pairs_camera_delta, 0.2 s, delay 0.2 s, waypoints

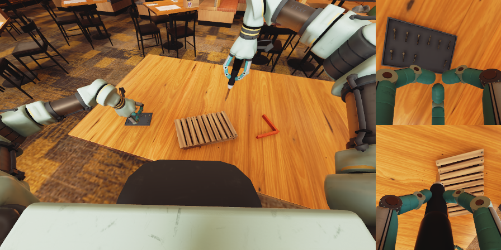R 205 -217 549, 0 57 82, -51 70 -49, 22, tips 0 -20 146, 14 8 146, -18 11 146. L -268 -53 674, 15 26 95, 69 -71 9, 12, tips 0 14 132, 12 -7 132, -12 -7 133. Base. Camera 597, 0 -58 -81

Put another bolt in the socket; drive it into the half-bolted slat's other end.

R: position x=+13 y=+34 z=+54 rotation rx=-0.1 ry=-1.5 rz=-2.0 grip=-15 thumb thumb_x=-2 thumb_y=+22 thumb_z=-12 index index_x=-20 index_y=-11 index_z=-13 middle middle_x=+24 middle_y=-18 middle_z=-16 | L: position x=-28 y=+4 z=+30 rotation rx=-15.2 ry=-21.2 rz=-31.9 grip=+1 thumb thumb_x=+0 thumb_y=+0 thumb_z=+0 index index_x=+0 index_y=+0 index_z=+0 middle middle_x=+0 middle_y=+0 middle_z=+0 | base forward=+0 left=+0 turn_left=+0.0
